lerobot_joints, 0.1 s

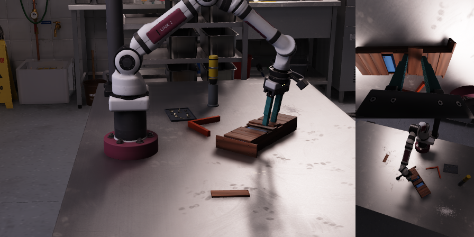R joints 4 45 85 -9 68 -160, 438 2 88, -12 14 -98, -75 -66 0, 32. Camera 50 -1636 621, 6 95 -30, 100 -6 -1
{"j1.pos": 4.2, "j2.pos": 44.9, "j3.pos": 84.6, "j4.pos": -9.4, "j5.pos": 68.3, "j6.pos": -159.9, "grip.pos": 40}

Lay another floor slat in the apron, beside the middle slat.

{"j1.pos": 0.2, "j2.pos": 44.7, "j3.pos": 87.3, "j4.pos": -8.8, "j5.pos": 66.3, "j6.pos": -161.4, "grip.pos": 37}
